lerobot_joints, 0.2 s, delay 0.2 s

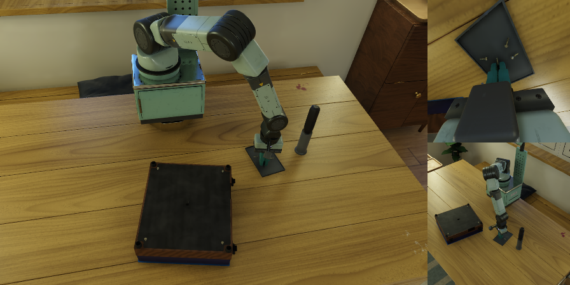R joints -30 62 23 103 -51 26 -79, 317 312 16, 0 0 -100, 20 98 0, 6. Camera 1063 -76 973, -66 17 -73, 20 98 5
{"j1.pos": -29.7, "j2.pos": 62.2, "j3.pos": 22.8, "j4.pos": 103.1, "j5.pos": -51.4, "j6.pos": 26.1, "j7.pos": -79.1, "grip.pos": 7}

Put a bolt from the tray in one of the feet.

{"j1.pos": -25.8, "j2.pos": 54.7, "j3.pos": 27.6, "j4.pos": 106.1, "j5.pos": -46.7, "j6.pos": 31.4, "j7.pos": -80.7, "grip.pos": 0}
